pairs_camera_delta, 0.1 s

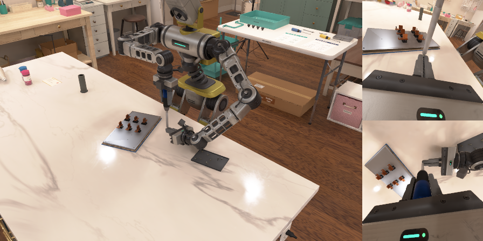R -68 -92 1437, 1 83 55, 76 35 -55, 31. L -60 48 1520, -66 -21 72, 73 -37 57, 2. Base. Camera 1683, 0 -84 -54

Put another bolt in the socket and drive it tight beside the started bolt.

R: position x=-1 y=-1 z=+0 rotation rx=+0.1 ry=+21.9 rz=+14.2 grip=-31 | L: position x=+0 y=+0 z=-1 rotation rx=-1.7 ry=+1.0 rz=-1.5 grip=-2 | base forward=+0 left=+0 turn_left=+0.0
